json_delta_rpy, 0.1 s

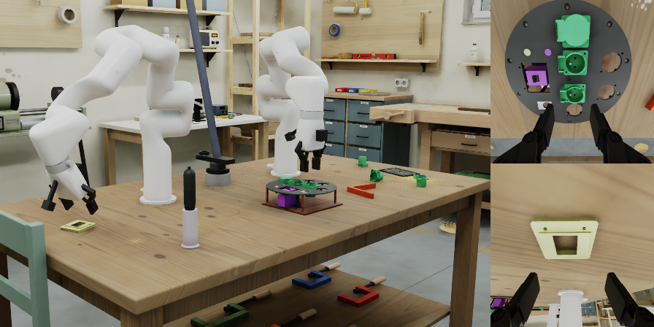R 154 -674 60, -14 45 -88, -96 -28 1, 89. L 466 -6 143, -1 0 -100, 1 100 0, 52. Camera 1681 -1496 498, -70 69 -18, 70 72 0

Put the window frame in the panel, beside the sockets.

{"right": {"position": {"x": 1.4, "y": 1.5, "z": -4.0}}}
